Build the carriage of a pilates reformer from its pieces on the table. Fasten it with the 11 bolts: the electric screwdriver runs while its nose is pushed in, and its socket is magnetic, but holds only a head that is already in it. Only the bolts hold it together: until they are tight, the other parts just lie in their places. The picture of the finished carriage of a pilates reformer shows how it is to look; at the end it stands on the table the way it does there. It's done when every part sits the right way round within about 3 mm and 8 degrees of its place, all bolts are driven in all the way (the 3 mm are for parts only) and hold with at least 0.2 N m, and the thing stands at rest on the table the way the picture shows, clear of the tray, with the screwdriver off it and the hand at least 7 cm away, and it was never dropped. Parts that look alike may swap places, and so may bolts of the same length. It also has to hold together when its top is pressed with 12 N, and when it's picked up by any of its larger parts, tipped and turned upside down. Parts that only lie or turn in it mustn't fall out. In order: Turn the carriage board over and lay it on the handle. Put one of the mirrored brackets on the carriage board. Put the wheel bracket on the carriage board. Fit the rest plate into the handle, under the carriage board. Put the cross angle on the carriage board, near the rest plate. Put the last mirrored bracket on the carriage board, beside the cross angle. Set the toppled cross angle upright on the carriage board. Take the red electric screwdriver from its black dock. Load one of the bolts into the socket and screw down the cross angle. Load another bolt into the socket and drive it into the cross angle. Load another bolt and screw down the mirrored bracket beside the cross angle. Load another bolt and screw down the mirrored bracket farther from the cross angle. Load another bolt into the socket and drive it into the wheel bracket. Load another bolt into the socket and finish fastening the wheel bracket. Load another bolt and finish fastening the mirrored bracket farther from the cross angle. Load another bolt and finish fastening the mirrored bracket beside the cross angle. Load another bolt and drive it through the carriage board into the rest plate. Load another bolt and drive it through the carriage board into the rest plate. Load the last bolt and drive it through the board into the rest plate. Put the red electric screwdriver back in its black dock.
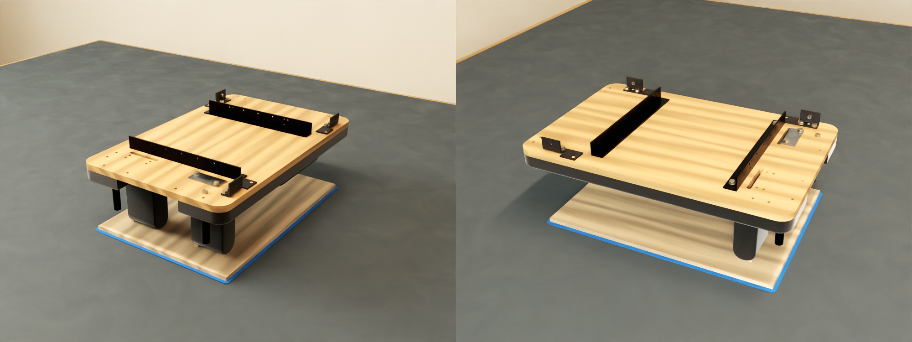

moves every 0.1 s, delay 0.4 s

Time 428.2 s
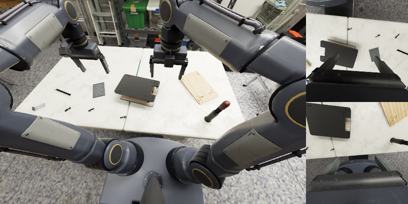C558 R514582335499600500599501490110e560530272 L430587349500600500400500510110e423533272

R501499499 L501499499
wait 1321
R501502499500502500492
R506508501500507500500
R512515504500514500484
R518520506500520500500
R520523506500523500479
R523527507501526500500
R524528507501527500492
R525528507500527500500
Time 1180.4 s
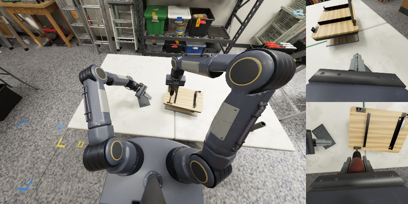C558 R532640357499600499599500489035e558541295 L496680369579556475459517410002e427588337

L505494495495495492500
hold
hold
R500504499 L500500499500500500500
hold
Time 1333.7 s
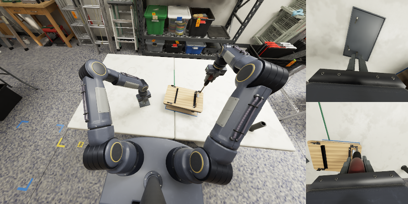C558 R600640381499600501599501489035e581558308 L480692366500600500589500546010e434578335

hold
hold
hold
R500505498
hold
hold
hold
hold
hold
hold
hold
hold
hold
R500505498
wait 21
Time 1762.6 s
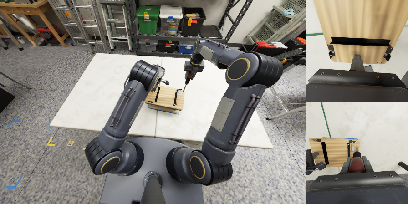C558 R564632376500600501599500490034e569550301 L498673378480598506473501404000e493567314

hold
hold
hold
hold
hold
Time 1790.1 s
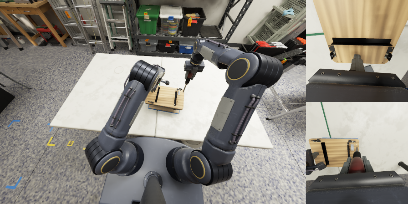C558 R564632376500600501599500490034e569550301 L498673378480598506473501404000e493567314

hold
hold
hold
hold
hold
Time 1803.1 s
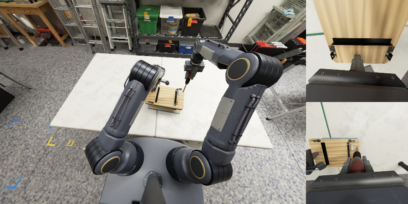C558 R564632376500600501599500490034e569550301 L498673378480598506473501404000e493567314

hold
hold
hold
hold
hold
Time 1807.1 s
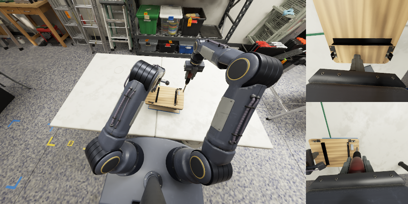C558 R564632376500600501599500490034e569550301 L498673378480598506473501404000e493567314

hold
hold
hold
hold
hold
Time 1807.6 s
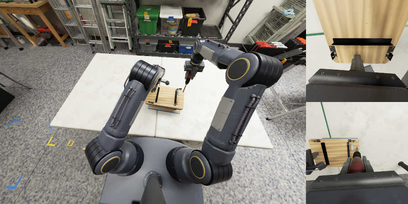C558 R564632376500600501599500490034e569550301 L498673378480598506473501404000e493567314

hold
hold
hold
hold
hold
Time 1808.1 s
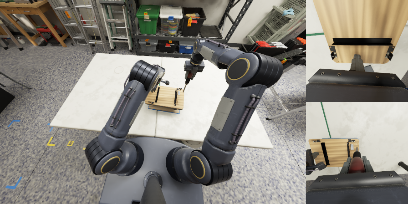C558 R564632376500600501599500490034e569550301 L498673378480598506473501404000e493567314

hold
hold
hold
hold
hold
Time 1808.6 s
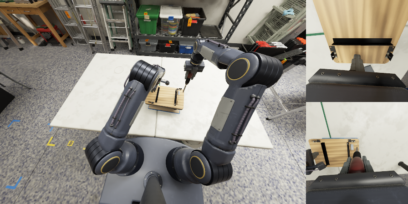C558 R564632376500600501599500490034e569550301 L498673378480598506473501404000e493567314

hold
hold
hold
hold
hold
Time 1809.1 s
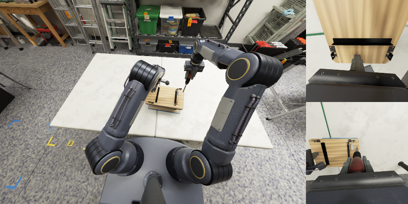C558 R564632376500600501599500490034e569550301 L498673378480598506473501404000e493567314

hold
hold
hold
hold
hold
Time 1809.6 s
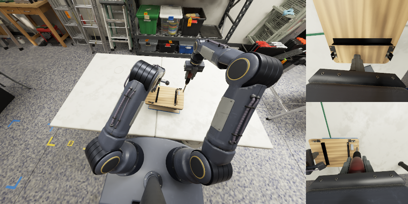C558 R564632376500600501599500490034e569550301 L498673378480598506473501404000e493567314

hold
hold
hold
hold
hold
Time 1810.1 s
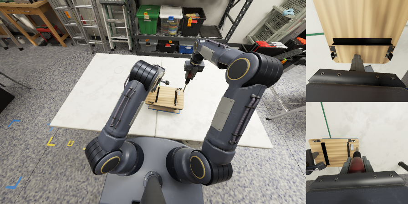C558 R564632376500600501599500490034e569550301 L498673378480598506473501404000e493567314

hold
hold
hold
hold
hold
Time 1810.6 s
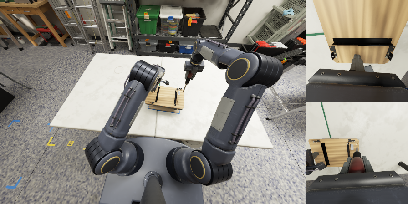C558 R564632376500600501599500490034e569550301 L498673378480598506473501404000e493567314

hold
hold
hold
hold
hold
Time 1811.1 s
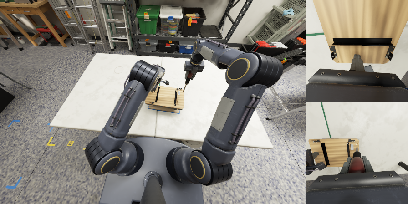C558 R564632376500600501599500490034e569550301 L498673378480598506473501404000e493567314

hold
hold
hold
hold
hold
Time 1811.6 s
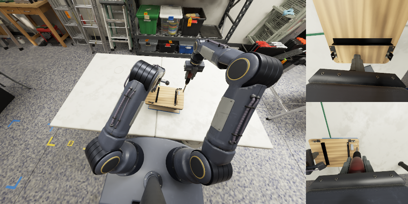C558 R564632376500600501599500490034e569550301 L498673378480598506473501404000e493567314

hold
hold
hold
hold
hold
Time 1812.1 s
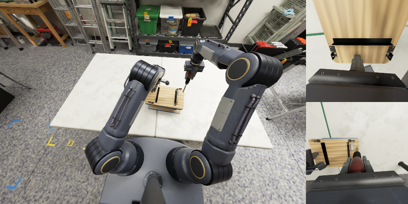C558 R564632376500600501599500490034e569550301 L498673378480598506473501404000e493567314

hold
hold
hold
hold
hold
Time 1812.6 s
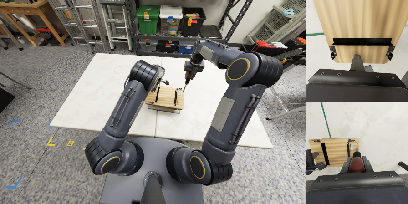C558 R564632376500600501599500490034e569550301 L498673378480598506473501404000e493567314

hold
hold
hold
hold
hold
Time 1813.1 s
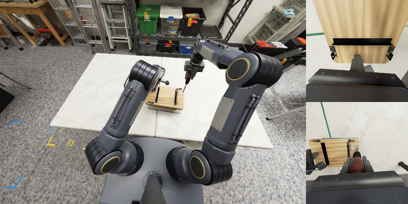C558 R564632376500600501599500490034e569550301 L498673378480598506473501404000e493567314

hold
hold
hold
hold
hold
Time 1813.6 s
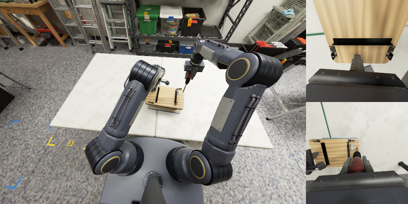C558 R564632376500600501599500490034e569550301 L498673378480598506473501404000e493567314

hold
hold
hold
hold
hold
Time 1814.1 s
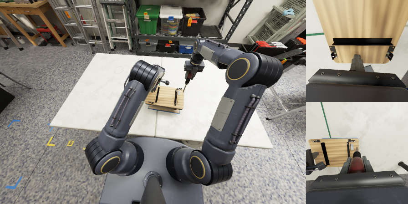C558 R564632376500600501599500490034e569550301 L498673378480598506473501404000e493567314

hold
hold
hold
hold
hold
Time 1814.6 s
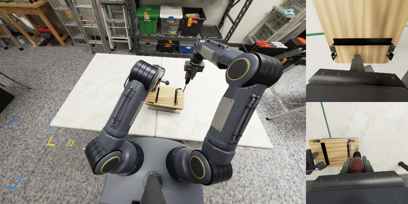C558 R564632376500600501599500490034e569550301 L498673378480598506473501404000e493567314

hold
hold
hold
hold
hold
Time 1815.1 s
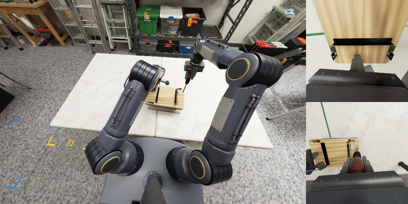C558 R564632376500600501599500490034e569550301 L498673378480598506473501404000e493567314

hold
hold
hold
hold
hold
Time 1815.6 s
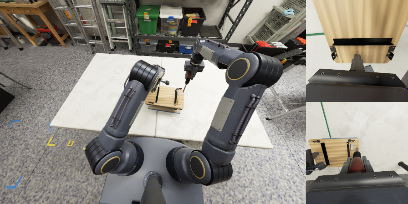C558 R564632376500600501599500490034e569550301 L498673378480598506473501404000e493567314

hold
hold
hold
hold
hold
